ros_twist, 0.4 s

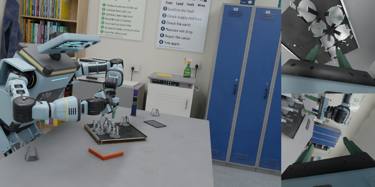R 541 -70 276, 1 100 0, -51 0 86, 96. L 440 144 117, -1 1 -100, -100 0 1, 58. Base. Camera 1172 -1568 649, -29 94 -20, 94 32 11

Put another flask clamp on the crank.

right_twist: {linear: {x: 0.000, y: 0.000, z: 0.000}, angular: {x: 0.00, y: 0.00, z: 0.00}}
right_gripper: {position: 0.096}
left_twist: {linear: {x: 0.001, y: -0.001, z: 0.027}, angular: {x: 0.00, y: 0.00, z: 0.00}}
left_gripper: {position: 0.058}
cmd_vel: {linear: {x: 0.000, y: 0.000}, angular: {z: 0.000}}
